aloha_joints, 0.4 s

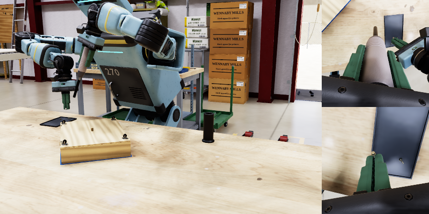R joints 130 40 -113 138 73 -66 -113, 357 -114 832, 13 17 -98, 58 -81 -6, 2. L joints 131 33 -70 129 101 -89 98, 372 54 1050, 18 -30 -94, -4 -96 29, 33. Torso joints 362. Base. Camera 1254 1145 1168, -77 -60 -22, -61 79 -1
[2.290, 0.579, -1.217, 2.243, 1.763, -1.546, 1.710, 0.30, 2.260, 0.695, -1.964, 2.417, 1.272, -1.144, -1.978, 0.01, 0.362, 0.000, 0.000, 0.000]

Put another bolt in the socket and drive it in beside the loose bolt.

[2.291, 0.579, -1.215, 2.243, 1.764, -1.546, 1.710, 0.01, 2.229, 0.724, -1.956, 2.462, 1.036, -1.035, -2.075, 0.00, 0.362, 0.000, 0.000, 0.000]
